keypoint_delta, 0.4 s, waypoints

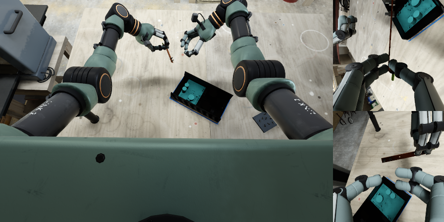R 74 550 486, -68 69 -25, -15 21 97, 21, tips 0 -19 130, 12 19 131, -12 18 131. L -9 590 549, 73 68 7, -64 72 -27, 0, tips 0 8 145, 12 -7 146, -12 -7 146. Base. Camera 830, 0 93 36, 100 0 0

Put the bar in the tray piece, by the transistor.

R500500500500501504501499496t500499500i500500500m500500500 L504499502501498501501497499t500492496i500505498m500505499 B500500500
